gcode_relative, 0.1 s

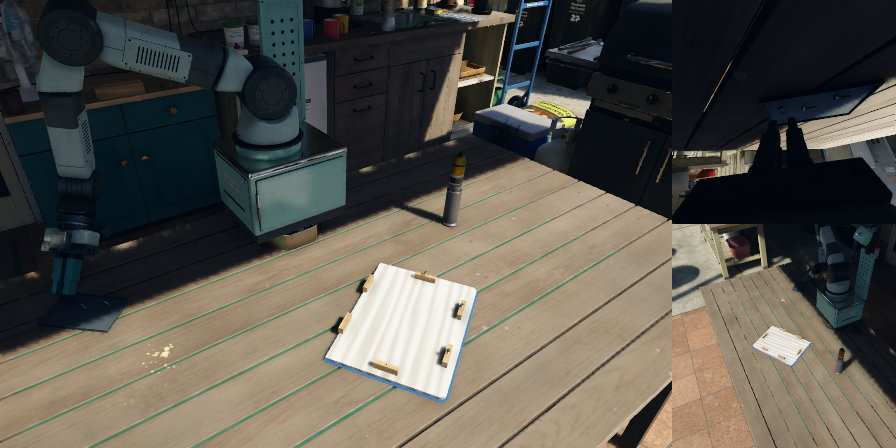R -7 -520 40, 52 -43 -73, 64 77 0, 13. Camera 930 -479 697, -69 47 -55, 56 83 1

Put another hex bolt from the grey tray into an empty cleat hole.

G91 G1 X0.1 Y0.0 Z0.0
